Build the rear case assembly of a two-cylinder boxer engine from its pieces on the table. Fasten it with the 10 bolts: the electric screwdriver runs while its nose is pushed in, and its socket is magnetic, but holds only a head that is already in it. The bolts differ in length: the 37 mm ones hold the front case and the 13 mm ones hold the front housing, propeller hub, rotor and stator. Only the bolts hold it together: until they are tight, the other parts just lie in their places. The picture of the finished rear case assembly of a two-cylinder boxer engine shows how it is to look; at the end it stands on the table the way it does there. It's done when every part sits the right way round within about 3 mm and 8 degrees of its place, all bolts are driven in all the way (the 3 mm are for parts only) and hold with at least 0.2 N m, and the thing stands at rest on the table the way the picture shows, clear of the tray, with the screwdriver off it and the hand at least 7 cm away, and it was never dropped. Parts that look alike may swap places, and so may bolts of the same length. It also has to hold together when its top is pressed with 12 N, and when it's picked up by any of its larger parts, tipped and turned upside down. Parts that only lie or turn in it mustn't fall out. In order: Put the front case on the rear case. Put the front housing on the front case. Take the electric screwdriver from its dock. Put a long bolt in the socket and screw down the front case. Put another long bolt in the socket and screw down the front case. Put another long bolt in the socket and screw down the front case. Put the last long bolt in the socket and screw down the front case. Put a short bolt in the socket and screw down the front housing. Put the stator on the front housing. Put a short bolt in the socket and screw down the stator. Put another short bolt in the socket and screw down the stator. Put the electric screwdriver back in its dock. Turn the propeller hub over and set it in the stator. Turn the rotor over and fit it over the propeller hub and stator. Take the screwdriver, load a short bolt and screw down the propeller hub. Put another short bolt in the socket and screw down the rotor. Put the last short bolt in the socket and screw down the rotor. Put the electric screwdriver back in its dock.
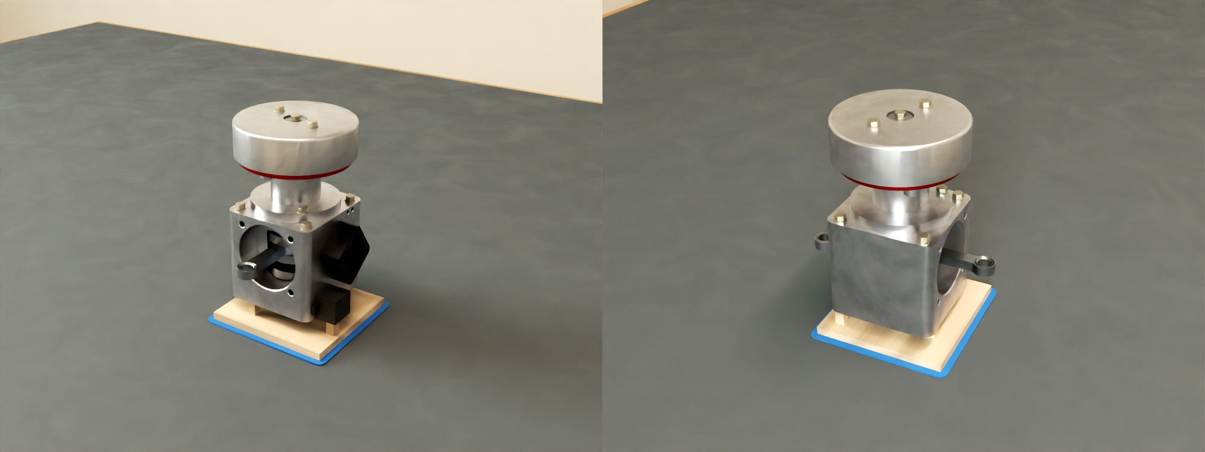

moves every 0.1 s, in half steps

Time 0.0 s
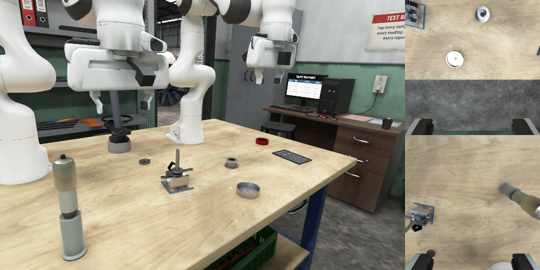C517 R459527375500600500424500434080e364434435 L552513437500600500575500566080e494435540

hold
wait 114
R493500495
R485500490
R470502478
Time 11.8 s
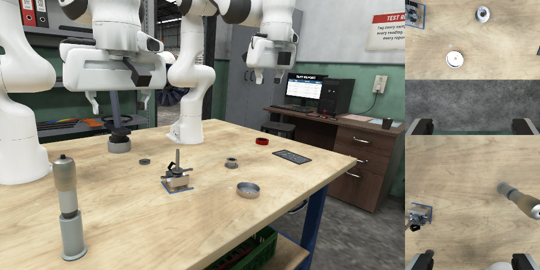C517 R457527373500600500425500434080e364434435 L552513437500600500575500566080e494435540

R453504469
R435508456
R424510448
R415514444
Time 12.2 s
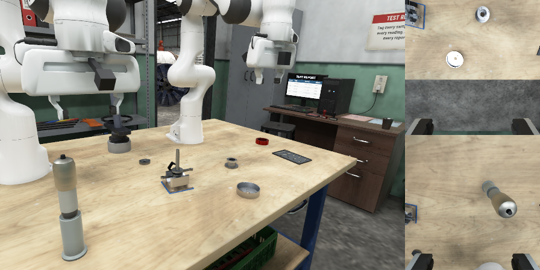C517 R443529363500600500425500434080e361434438 L552513437500600500575500566080e494435540

R413520445
R416526446
R419528444
R419528444
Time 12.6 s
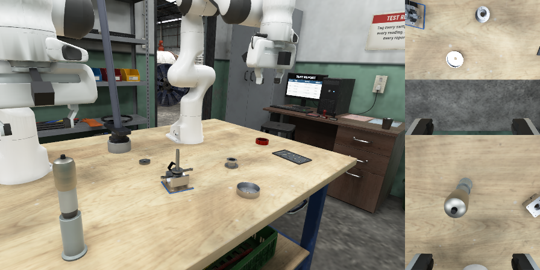C517 R425534352500600500425501434080e358434438 L552513437500600500575500566080e494435540

R417528445
R416530446
R417532448
R419536448
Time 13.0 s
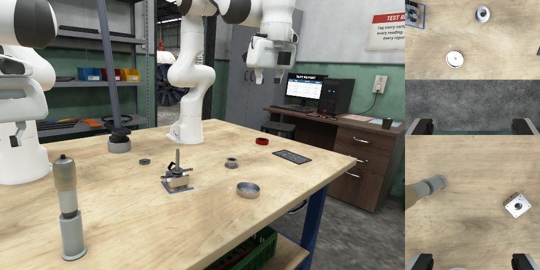C517 R408541340500600500425500434080e357434433 L552513437500600500575500566080e494435540

R421538447
R421542447
R421542447
R425544450
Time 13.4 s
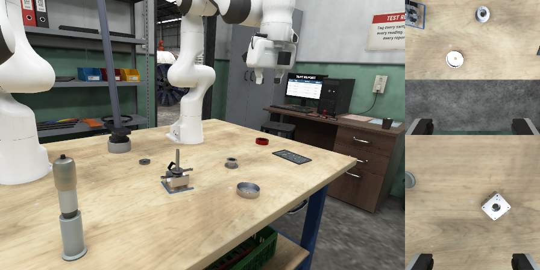C517 R391550329500600500425501434080e357434424 L552513437500600500575500566080e494435540

R427544454
R434542459
R444536465
R461528475
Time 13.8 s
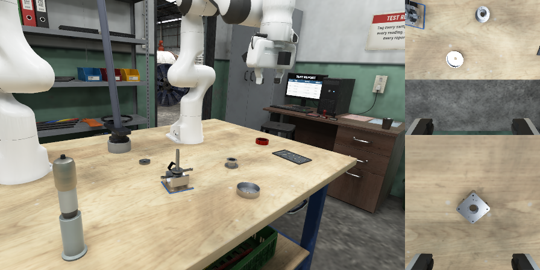C517 R378558321500600500425500434080e357436414 L552513437500600500575500566080e494435540

R477518483
R488510491
hold
hold
hold
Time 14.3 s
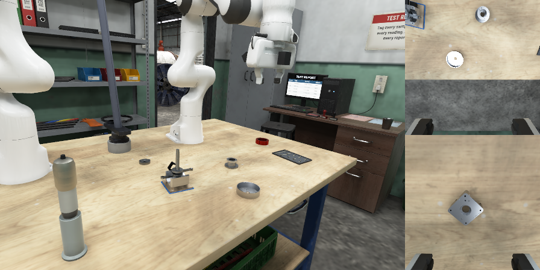C517 R375560320500600500424500434080e357437411 L552513437500600500575500566080e494435540

hold
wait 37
R500500500500504500500
R499502498501508497500
R496506500501516493500
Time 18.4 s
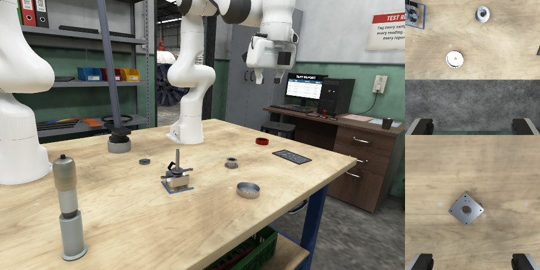C517 R375560319501600500423501437080e357437411 L552513437500600500575500566080e494435540

R492510502500528488500
R491514505501540486500
R490518503502548483500
R489522504504552482500
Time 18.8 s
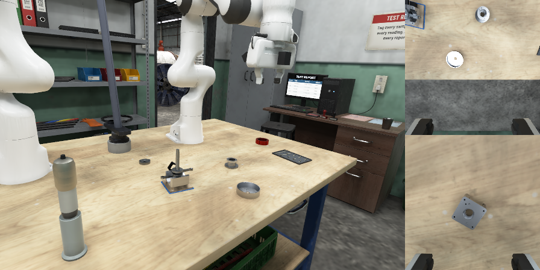C517 R374563320511599500409510460080e356438409 L552513437500600500575500566080e494435540

R487520505506552481500
R487520505509552479500
R487520505510552481500
R489522504512552480500
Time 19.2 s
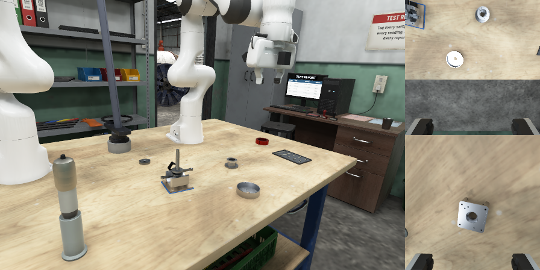C517 R371567321525597498403525499080e356439407 L552513437500600500575500566080e494435540

R489522504514552479500
R487524505516552480500
R489522504519550480500
R489520504521548480500
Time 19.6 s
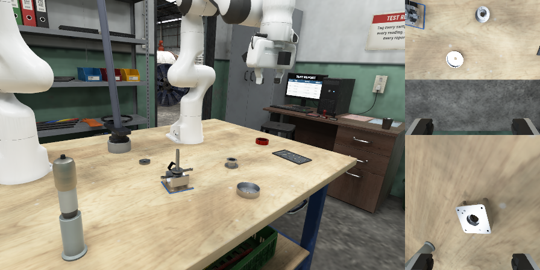C517 R369572322538592497415537538080e355440402 L552513437500600500575500566080e494435540

R489522504521548480500
R491522505522548479500
R491524505524548478500
R490522503527546478500e481514474
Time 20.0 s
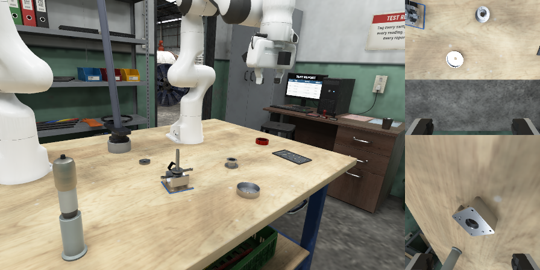C517 R366577323551586495442539571080e353442397 L552513437500600500575500566080e494435540

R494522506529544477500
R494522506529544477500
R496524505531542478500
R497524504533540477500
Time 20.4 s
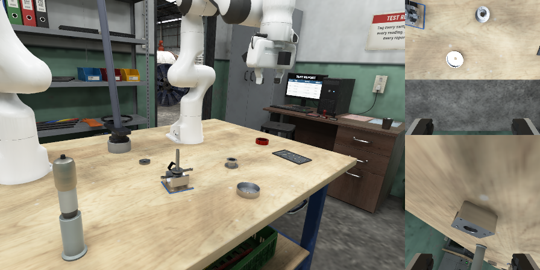C517 R365582324563578495475527593080e349446392 L552513437500600500575500566080e494435540

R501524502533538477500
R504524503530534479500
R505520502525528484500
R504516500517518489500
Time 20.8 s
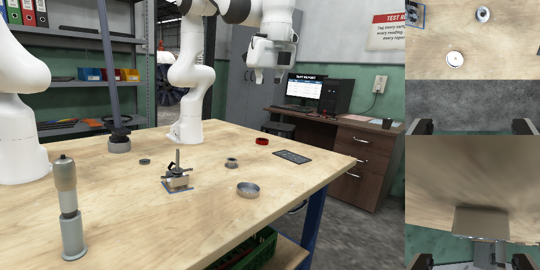C517 R366587324572569494502507600080e347450386 L552513437500600500575500566080e494435540

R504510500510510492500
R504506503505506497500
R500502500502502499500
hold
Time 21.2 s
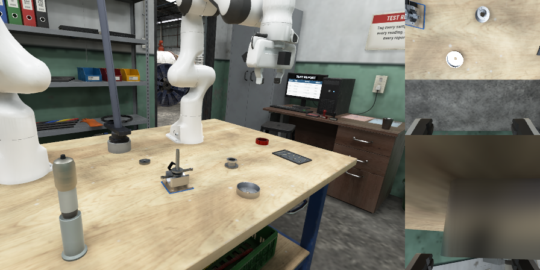C517 R367588324574567493508501600080e346451384 L552513437500600500575500566080e494435540

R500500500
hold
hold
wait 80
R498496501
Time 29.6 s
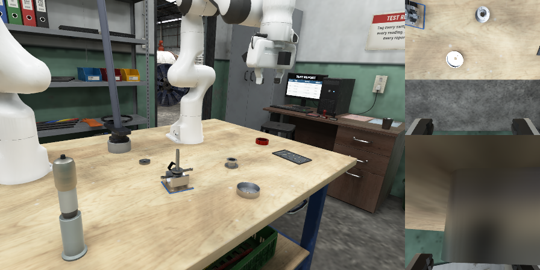C517 R367588324574567493507502600080e346451384 L552513437500600500575500566080e494435540

R497490499
R493478499
R488470502
R473472505
